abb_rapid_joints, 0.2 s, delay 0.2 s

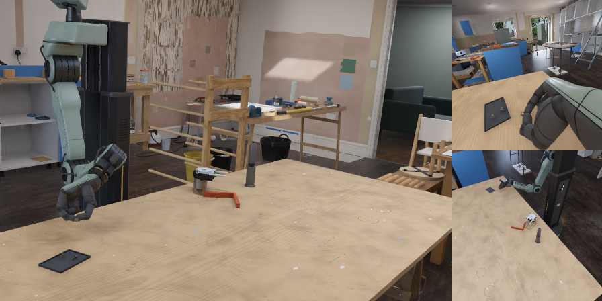R joints -77 16 103 -48 -90 109, 379 533 60, 36 57 -74, 86 -51 2, 0, tips 22 48 128, 25 65 131, 8 54 76, -13 52 67. Torso joints 505. Base. Camera 1176 1715 615, -76 -61 -22, -63 77 7
MoveAbsJ [-77.0,16.1,103.5,-48.5,-90.4,108.6], vmax, fine, tool0;
g_MoveTo 0.0;
Set_thumb [22.0,47.8,128.5];
Set_index [24.8,64.9,131.0];
Set_middle [8.4,54.1,75.9];
Set_ring [-13.4,51.8,67.1];
Set_torso [504.8];
Set_base [0.0,0.0,0.0];

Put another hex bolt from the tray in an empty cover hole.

MoveAbsJ [-85.0,2.3,118.4,-56.0,-87.7,119.5], vmax, fine, tool0;
Set_thumb [23.4,53.5,125.4];
Set_index [25.8,59.2,127.9];
Set_middle [8.4,53.4,76.5];
Set_ring [-13.4,51.4,67.8];
Set_base [0.1,0.0,0.0];
